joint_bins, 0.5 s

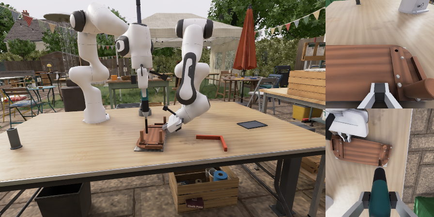R joints 27 12 9 114 -1 53 -50, 544 -14 260, 0 2 -100, 100 -6 0, 31. L joints 11 28 10 142 88 54 13, 394 94 34, -21 -83 -52, -97 24 -1, 0. Camera 1301 -38 380, -96 13 -25, 14 99 -3

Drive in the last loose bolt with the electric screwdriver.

132 146 130 90 124 148 134 69 128 128 128 128 128 128 128 0
